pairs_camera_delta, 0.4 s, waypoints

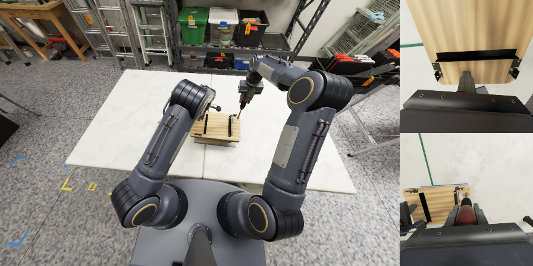R 250 -179 743, 0 50 87, 99 9 -5, 34. L -5 -91 862, -20 46 86, -27 82 -50, 0. Base. Camera 799, 0 -52 -85

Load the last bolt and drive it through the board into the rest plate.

R: position x=-1 y=+3 z=+5 rotation rx=+0.0 ry=-0.1 rz=+0.0 grip=-34 | L: position x=+0 y=+0 z=+0 | base forward=+0 left=+0 turn_left=+0.0
